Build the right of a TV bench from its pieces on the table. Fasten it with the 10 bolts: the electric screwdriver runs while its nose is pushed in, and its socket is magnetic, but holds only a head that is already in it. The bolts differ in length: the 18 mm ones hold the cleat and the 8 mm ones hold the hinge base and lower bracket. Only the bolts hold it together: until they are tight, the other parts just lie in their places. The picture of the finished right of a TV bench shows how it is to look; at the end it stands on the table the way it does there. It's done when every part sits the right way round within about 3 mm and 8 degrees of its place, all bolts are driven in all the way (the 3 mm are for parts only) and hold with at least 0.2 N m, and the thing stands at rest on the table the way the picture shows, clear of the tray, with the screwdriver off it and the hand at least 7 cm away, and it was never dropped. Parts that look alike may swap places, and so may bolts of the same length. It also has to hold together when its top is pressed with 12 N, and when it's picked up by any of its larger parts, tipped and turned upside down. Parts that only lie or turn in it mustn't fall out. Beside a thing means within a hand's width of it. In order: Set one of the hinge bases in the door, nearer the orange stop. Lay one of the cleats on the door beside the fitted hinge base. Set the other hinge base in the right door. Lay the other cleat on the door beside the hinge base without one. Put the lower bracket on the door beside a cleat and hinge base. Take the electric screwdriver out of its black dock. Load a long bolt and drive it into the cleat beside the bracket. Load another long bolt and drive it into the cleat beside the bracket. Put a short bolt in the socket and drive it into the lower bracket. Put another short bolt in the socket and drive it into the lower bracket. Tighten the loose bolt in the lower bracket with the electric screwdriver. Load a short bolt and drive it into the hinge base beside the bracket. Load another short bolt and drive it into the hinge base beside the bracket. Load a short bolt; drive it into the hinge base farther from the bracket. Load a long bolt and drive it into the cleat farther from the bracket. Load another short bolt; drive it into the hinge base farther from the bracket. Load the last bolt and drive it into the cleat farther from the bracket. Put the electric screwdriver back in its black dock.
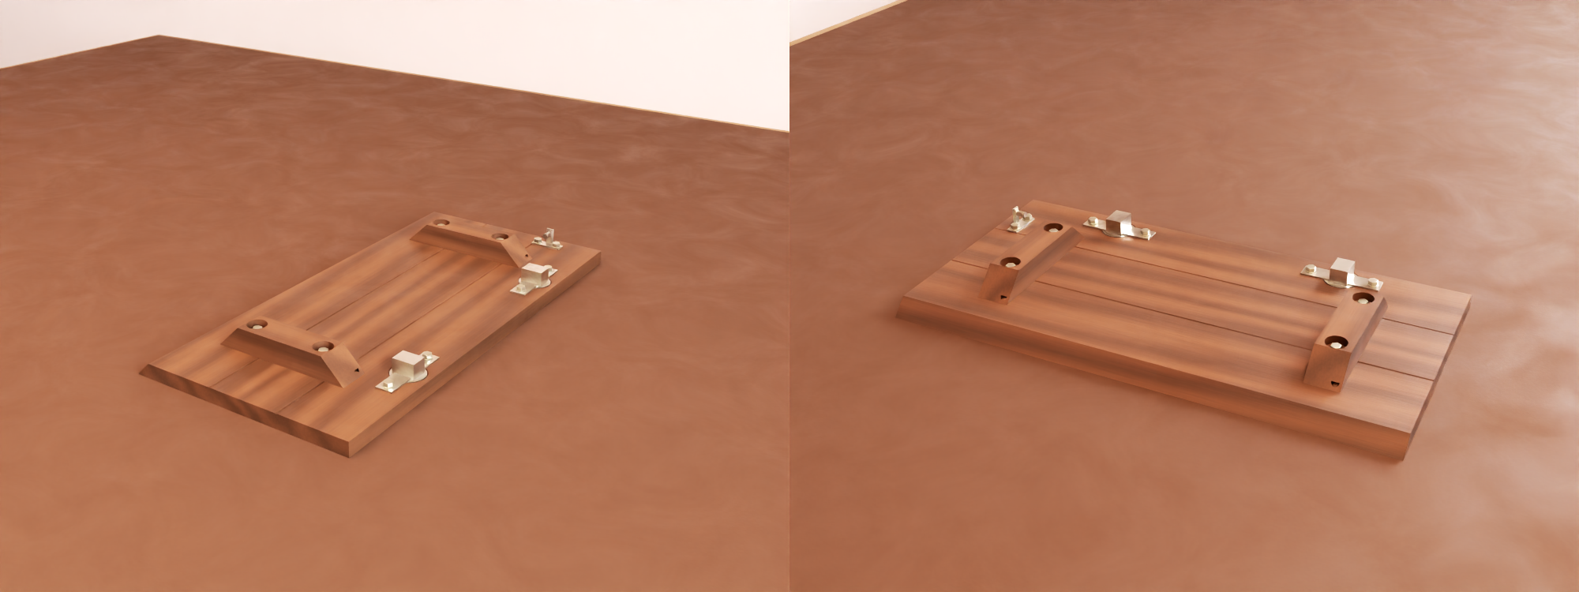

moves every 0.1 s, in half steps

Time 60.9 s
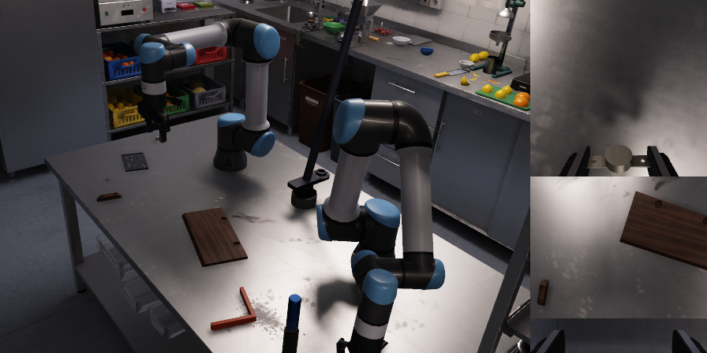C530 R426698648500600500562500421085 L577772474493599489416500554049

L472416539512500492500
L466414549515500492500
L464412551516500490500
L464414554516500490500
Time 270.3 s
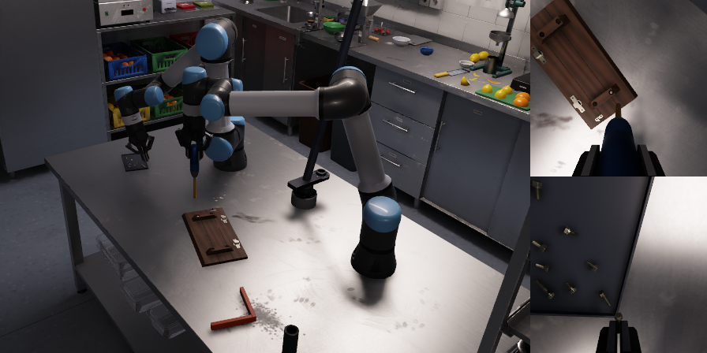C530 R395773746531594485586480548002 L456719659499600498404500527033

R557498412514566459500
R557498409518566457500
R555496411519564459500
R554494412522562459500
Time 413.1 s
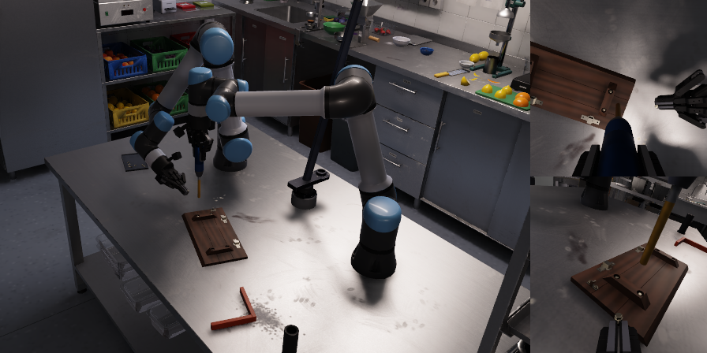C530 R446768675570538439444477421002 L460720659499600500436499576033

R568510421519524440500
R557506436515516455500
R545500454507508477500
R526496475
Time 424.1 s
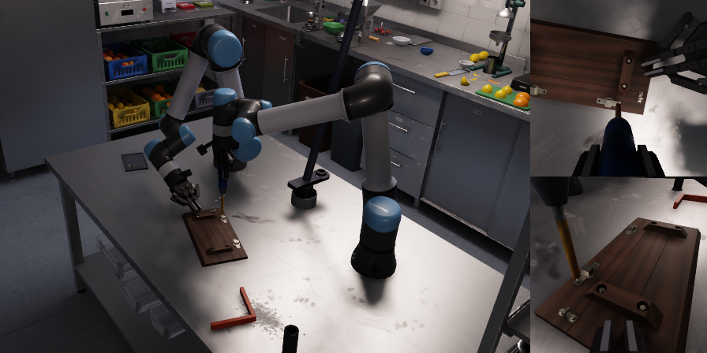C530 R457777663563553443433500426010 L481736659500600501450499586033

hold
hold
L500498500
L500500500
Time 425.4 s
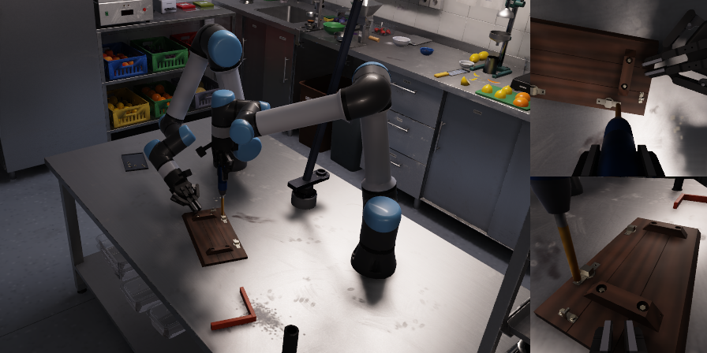C530 R457777663563553443433500426010 L481738659501600500450500586033

hold
L500498500
hold
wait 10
R500502500 L500502500
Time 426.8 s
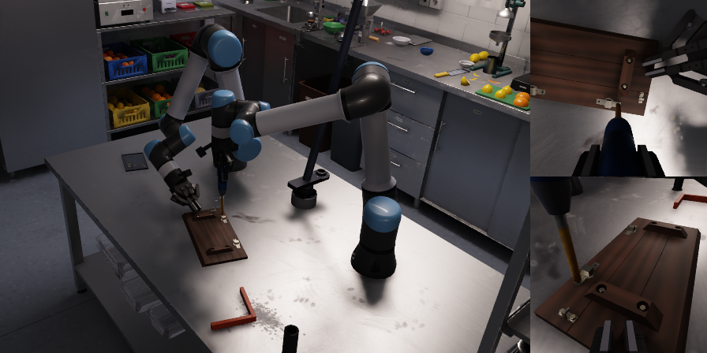C530 R457777663563553443433500426010 L481738659501600500450500586033

R500504500 L500508500
R500506500 L500512500
R500506500
R500506500
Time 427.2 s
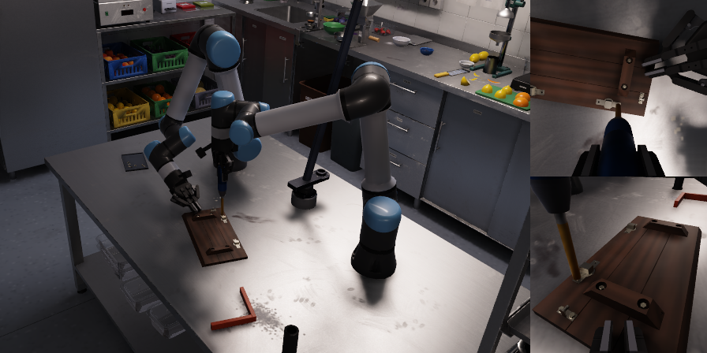C530 R457778663563553443433500426010 L481739659501600500450500586033

R500506500
R500508500 L500508500
L500510500
R500506500
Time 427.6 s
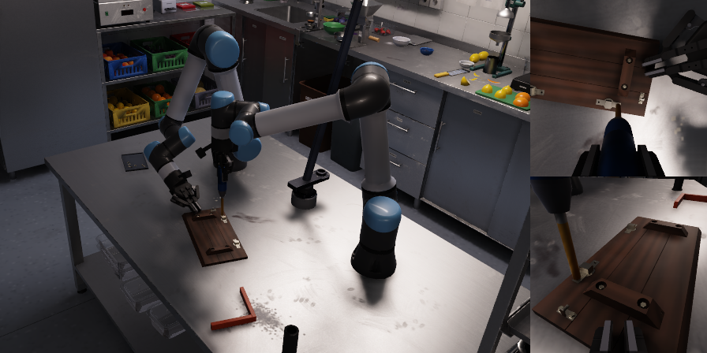C530 R457778663563552443433500426010 L481739659501600500450500586033

hold
hold
hold
L501510498
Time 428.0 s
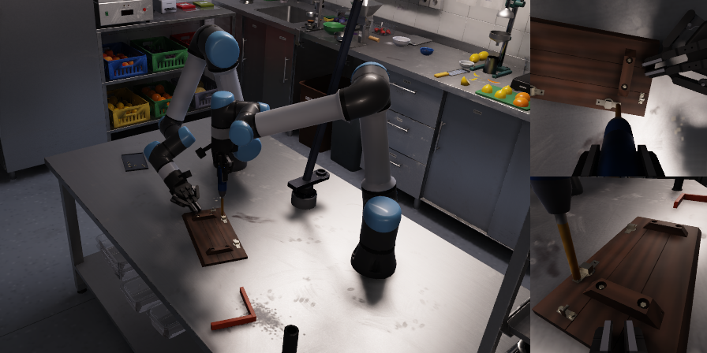C530 R457778663563552443433500426010 L481739659501600500450500586033

hold
hold
hold
hold
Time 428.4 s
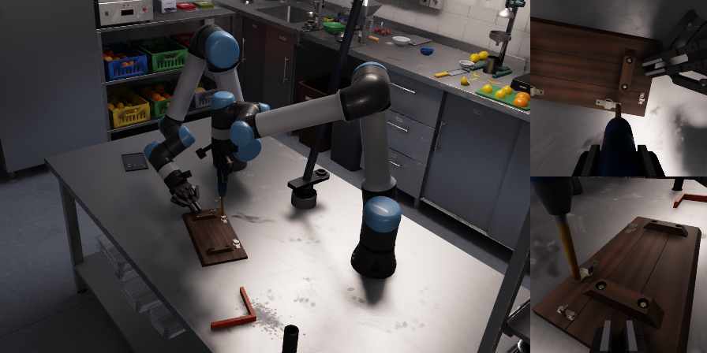C530 R457778663564552443433500426010 L481739659501600501450500586033

hold
L500510500
hold
hold
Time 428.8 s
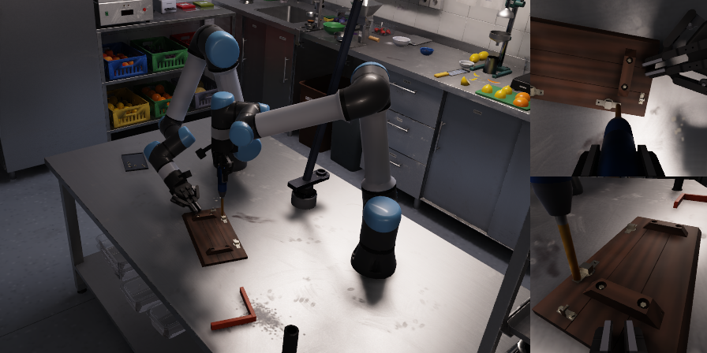C530 R457778663564552443433500426010 L481739659501600501450500586033

hold
hold
hold
L502510501
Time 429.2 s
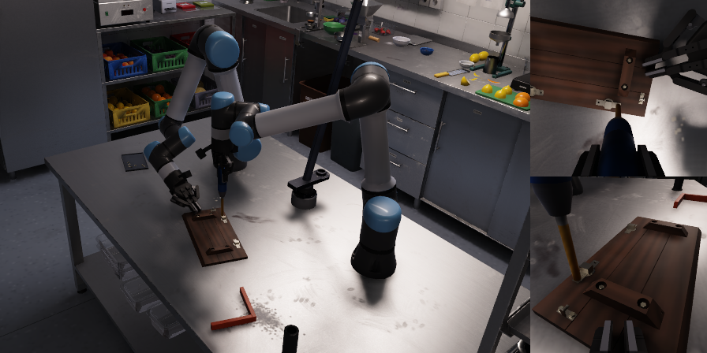C530 R457778663563552443433500426010 L481740659501600501450500586033

hold
hold
hold
hold
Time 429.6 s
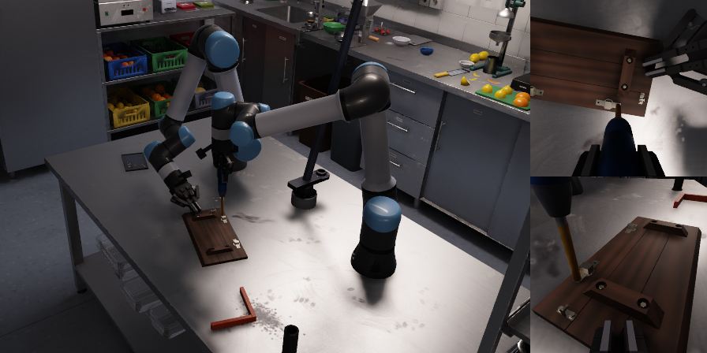C530 R457778663563552443433500426010 L481740659501600500450500586033

hold
hold
L500510500
hold
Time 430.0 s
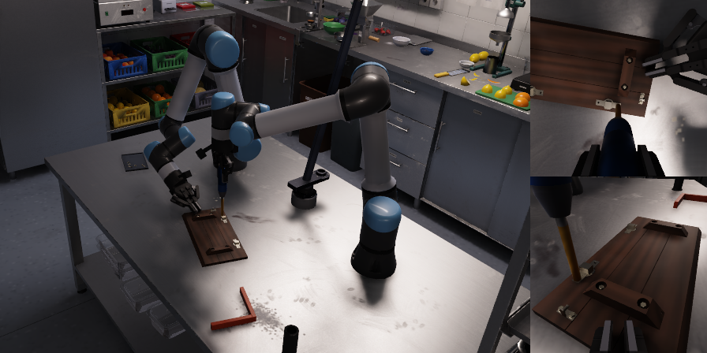C530 R457778663563552443433500426010 L481740659501600500450500586033

hold
hold
hold
hold
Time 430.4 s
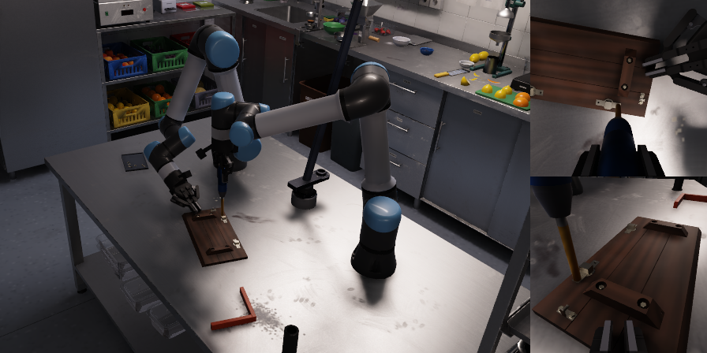C530 R457778663563552443433500426010 L481740659501600500450500586033

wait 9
L500506500
L500500500
L500494500
L500490500
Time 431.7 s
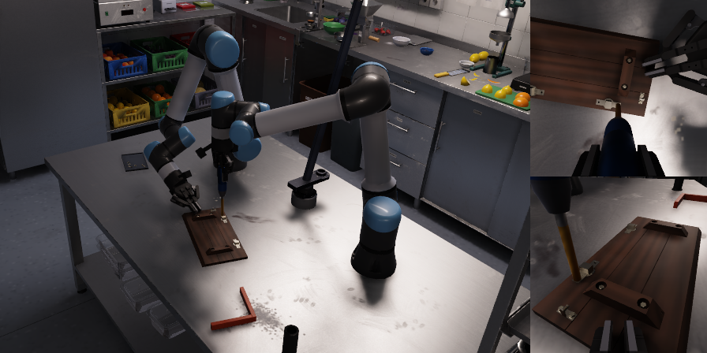C530 R457778663564552443433500426010 L481739659501600500450500586033

L500486500
L498478499
L497476497
L496476499
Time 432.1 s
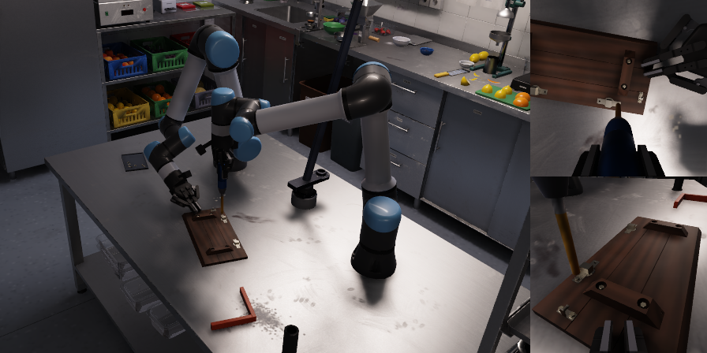C530 R457778663563552443433500426010 L480736659501600500450500586033

L496480499
hold
hold
hold
hold
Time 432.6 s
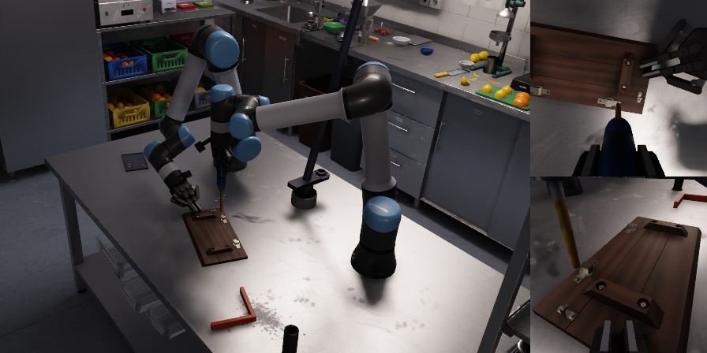C530 R457778663564552443433500426010 L480733659501600500450500586033

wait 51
R500500500 L497496500
R500486500 L489490501
R493474508502500504500 L476480500
R474472530505500515500 L455464501499500502500
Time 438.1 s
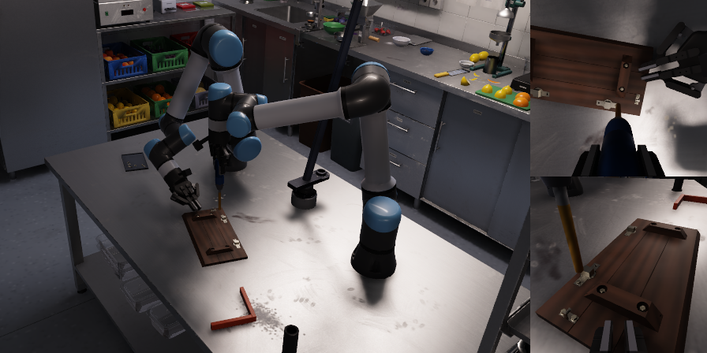C530 R456775664563553443433499426010 L477731659501600500450500586033

R453480552509498526500 L439454503
R437490570511498533500 L434452504500500503500
R430498579514496536500 L441460502
R427500582517496538500 L456472502500500503500
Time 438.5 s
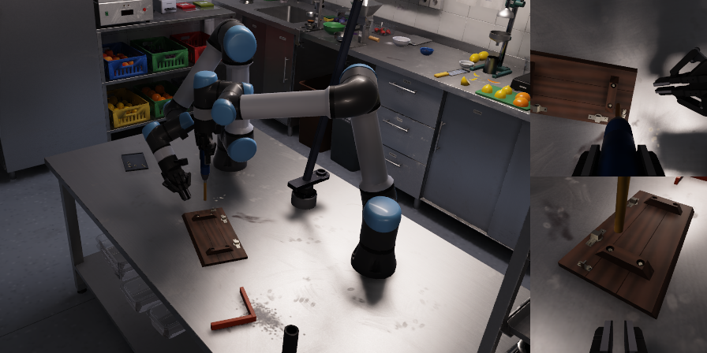C530 R444772678549570448435489425010 L464722659500600500450500587033

R425500581519494540500 L475484502
R424500583520494538500 L489492501
R423500587520494538500
R424500585520494538500
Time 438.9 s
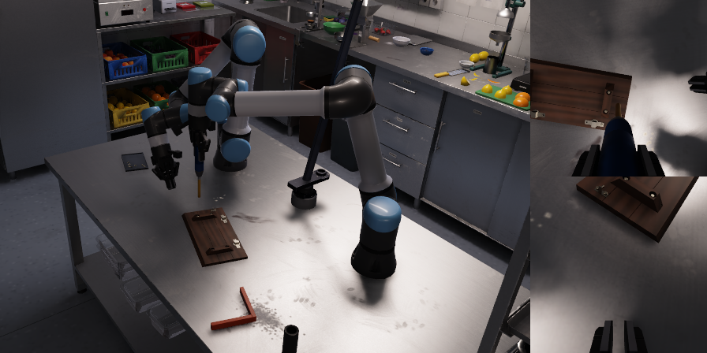C530 R427772696528587459442481421010 L460720660499600500450499587033

R424502583523492538500
R424500583524492536500
R424498585524492536500
R424498585524492536500
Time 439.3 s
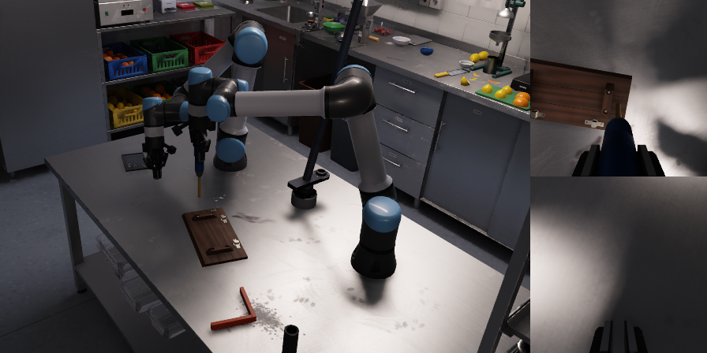C530 R411772714505596474452479415010 L460720660499600500450499586033

R424498585527492536500
R426498584528492535500
R426498584528492535500
R426496584527494533500
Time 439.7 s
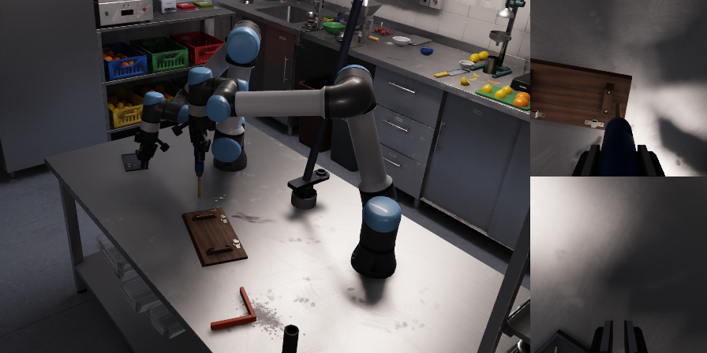C530 R396772730484598489461483409010 L460720660499600500450499586033

R426496587527494533500
R425498588530492533500
R428500581529494530500
R443510564523496525500
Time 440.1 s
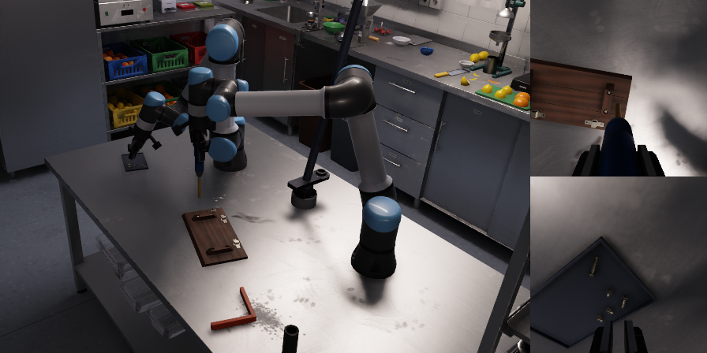C530 R378771750459591508470495405010 L460720660499600500450499586033

R461520543517496517500
R482526521511498509500
R495524506
R500514500
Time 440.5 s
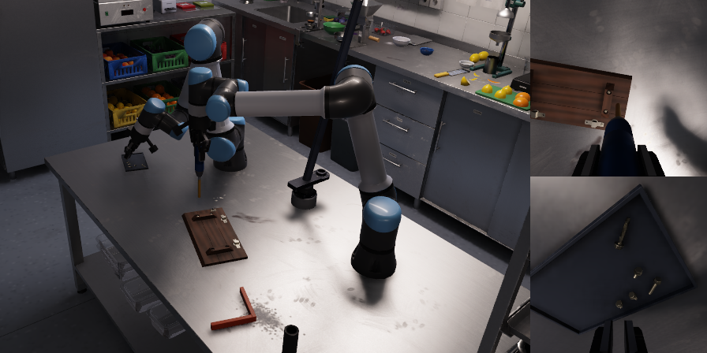C530 R373775755453587514472500404010 L460720660499600500450499586033

hold
hold
hold
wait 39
R498500499
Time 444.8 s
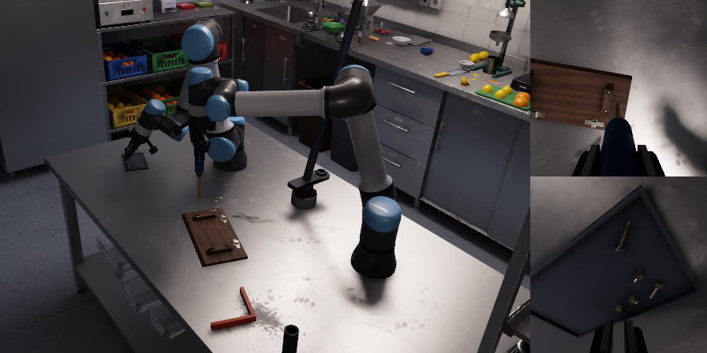C530 R373776755452587514472500404010 L460720660499600500450499586033

hold
hold
R500502500
R500504500
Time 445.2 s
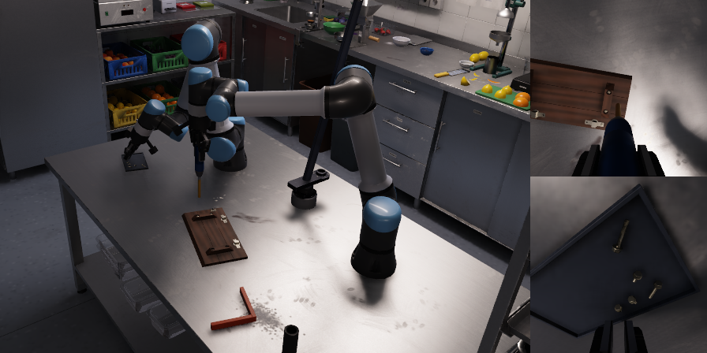C530 R373776755452587514472500404010 L460720660499600500450499586033

R500506500
R500506500
R500506500
R500506500
